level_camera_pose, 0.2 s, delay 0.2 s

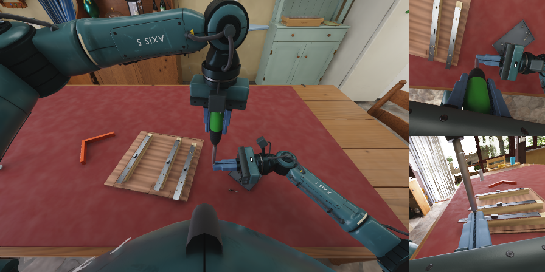R 38 420 288, -100 8 1, 1 -1 100, 2. L 29 258 289, 0 100 0, 99 0 -15, 31. Base. Head 0 45. Camera 531, 0 71 71, 100 0 0
R510605322400508501501499600002 L507565322500600500599500485031 B500500500 E500500

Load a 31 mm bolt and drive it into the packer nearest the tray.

R510605322400508501501499600000 L507565322500600501597500477000 E501500
